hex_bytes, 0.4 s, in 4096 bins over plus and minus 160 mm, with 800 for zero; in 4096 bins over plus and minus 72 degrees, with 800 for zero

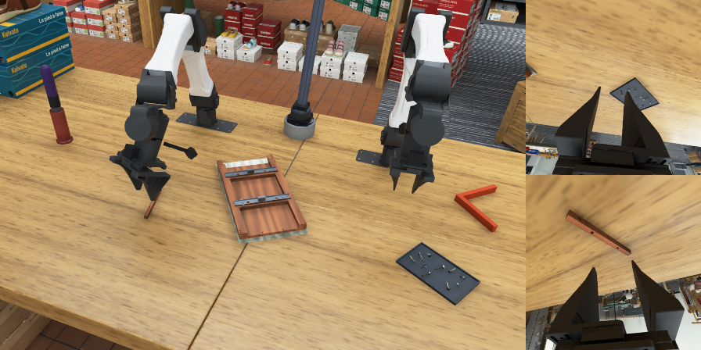R -260 672 844, -33 88 -35, 75 2 -66, 55. L 344 607 802, -5 97 -23, 96 -1 -26, 38. Camera 725, 2 59 81, 100 -3 0

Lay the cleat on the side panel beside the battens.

8B97E381073D9485A8B128008008008008008007DF
